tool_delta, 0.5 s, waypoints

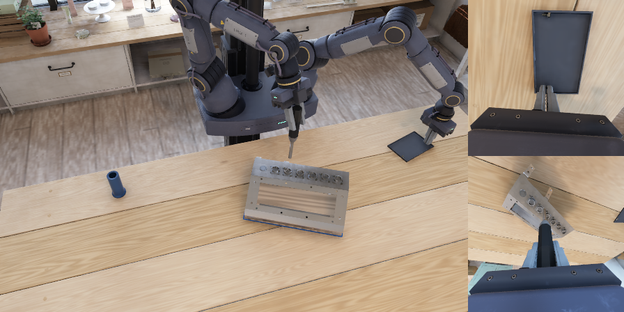R 177 781 826, 23 93 -29, 79 0 62, 28. L 729 1069 1033, 0 100 0, -46 0 89, 2. Base. Camera 1092, 0 75 67, 100 1 0

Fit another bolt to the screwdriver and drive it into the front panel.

R500500499500500500472 L505499503500500502498 B500501500
